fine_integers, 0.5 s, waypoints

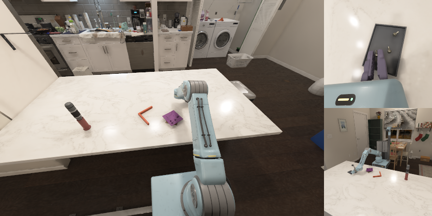R 711 -198 778, 14 -83 -55, -99 -17 0, 8. Base. Camera 21 175 1397, 71 -8 -70, -12 -99 0
71122,-19843,77783,17772,-14979,9636,802,0,0,0

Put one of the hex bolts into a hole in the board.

70560,-19425,81641,17037,-15833,9004,21,0,0,0
